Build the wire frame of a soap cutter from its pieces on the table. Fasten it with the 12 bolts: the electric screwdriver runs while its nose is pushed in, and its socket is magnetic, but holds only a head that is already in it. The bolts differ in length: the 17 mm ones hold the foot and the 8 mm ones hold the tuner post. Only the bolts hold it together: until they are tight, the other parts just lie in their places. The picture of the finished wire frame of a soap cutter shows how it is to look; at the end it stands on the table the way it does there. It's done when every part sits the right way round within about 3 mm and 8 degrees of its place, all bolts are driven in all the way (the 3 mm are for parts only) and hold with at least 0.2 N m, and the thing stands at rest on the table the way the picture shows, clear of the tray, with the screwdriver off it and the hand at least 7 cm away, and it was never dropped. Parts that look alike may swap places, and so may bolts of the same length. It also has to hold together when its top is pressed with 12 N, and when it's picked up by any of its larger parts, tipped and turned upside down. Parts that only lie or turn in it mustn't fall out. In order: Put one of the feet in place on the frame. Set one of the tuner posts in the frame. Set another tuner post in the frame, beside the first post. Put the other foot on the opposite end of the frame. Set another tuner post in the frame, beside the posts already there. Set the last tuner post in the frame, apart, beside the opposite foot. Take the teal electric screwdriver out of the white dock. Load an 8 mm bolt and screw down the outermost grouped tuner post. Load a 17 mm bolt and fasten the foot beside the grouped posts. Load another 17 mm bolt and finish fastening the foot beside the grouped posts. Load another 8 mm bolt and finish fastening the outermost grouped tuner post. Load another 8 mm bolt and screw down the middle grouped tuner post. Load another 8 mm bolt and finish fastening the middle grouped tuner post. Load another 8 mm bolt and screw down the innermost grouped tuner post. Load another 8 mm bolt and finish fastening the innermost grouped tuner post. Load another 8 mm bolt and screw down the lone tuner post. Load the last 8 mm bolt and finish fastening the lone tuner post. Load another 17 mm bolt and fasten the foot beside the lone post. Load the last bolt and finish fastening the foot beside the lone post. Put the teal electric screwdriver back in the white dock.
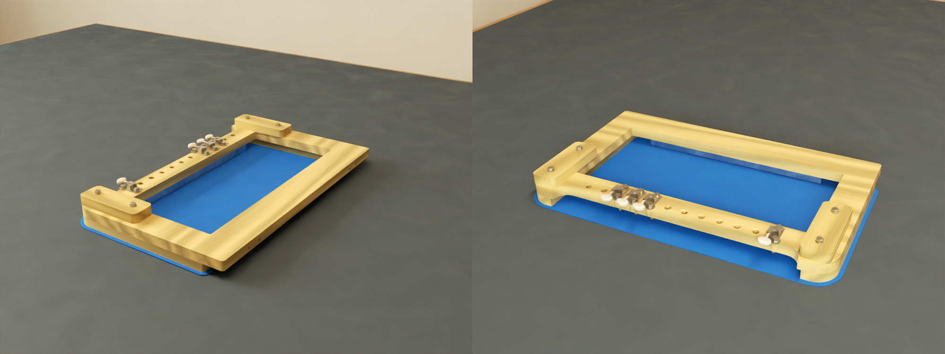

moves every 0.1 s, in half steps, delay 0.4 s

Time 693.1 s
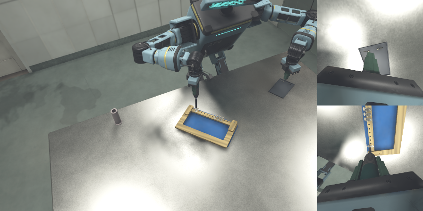C549 R522758492501600499461500408036e452709526 L666794539499600500533500406000e709735603

R500504500 L498520500
R500502500 L500518500
R500502500 L500514500
hold
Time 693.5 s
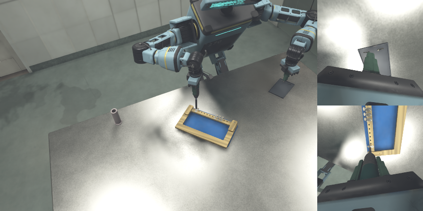C549 R522759492501600499461500408036e452709526 L666796539500600500533500406000e709735603

R500502500 L500502498
L499502496
L499502492
L499502490
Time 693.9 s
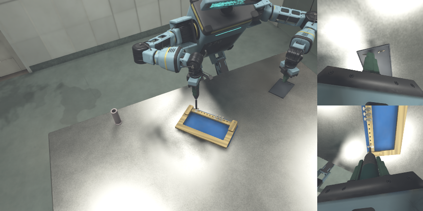C549 R522759492501600499461500408036e452709526 L666800539500600500533500406000e708737602

L500502488
L500502488
L500502488
L500502488
